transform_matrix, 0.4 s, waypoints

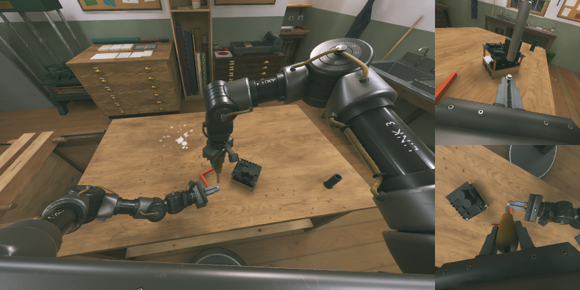R 461 12 320, 2 1 -100, -75 66 -1, 34. L 449 21 109, 46 -85 -26, -88 -47 0, 4. Base. Camera 128 3 803, 66 2 -75, 3 -100 0
right matrix: -0.665 -0.747 0.015 0.461 -0.747 0.665 0.007 0.012 -0.015 -0.007 -1.000 0.320; gripper: 0.034
left matrix: 0.118 -0.882 0.455 0.449 -0.232 -0.470 -0.852 0.021 0.966 -0.005 -0.260 0.109; gripper: 0.004
base: 0.000 0.000 0.000

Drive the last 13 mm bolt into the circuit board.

right matrix: -0.664 -0.747 0.012 0.456 -0.747 0.664 0.008 0.016 -0.014 -0.003 -1.000 0.323; gripper: 0.000
left matrix: 0.118 -0.883 0.455 0.450 -0.232 -0.470 -0.851 0.020 0.966 -0.005 -0.260 0.109; gripper: 0.000
